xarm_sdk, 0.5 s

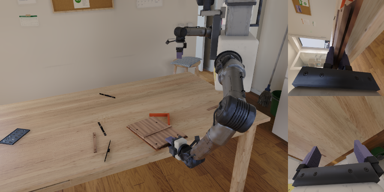R 330 -401 291, 0 0 -100, 0 -100 0, 94. L 298 392 70, 71 -70 -11, -7 8 -99, 16. Base. Camera 176 1302 763, 23 -87 -43, -97 -24 -4
right.set_servo_cartesian([330.3, -401.4, 291.0, -179.9, 0.1, 0.1])
right.set_gripper_position(850)
left.set_servo_cartesian([298.3, 392.2, 70.0, -96.3, 0.4, -134.7])
left.set_gripper_position(140)
base.move(0.0, 0.0, 0.0)

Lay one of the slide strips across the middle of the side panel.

right.set_servo_cartesian([330.4, -401.2, 291.0, -179.8, 0.0, 0.1])
left.set_servo_cartesian([297.5, 392.6, 33.0, -92.8, 0.1, -134.6])
left.set_gripper_position(3)
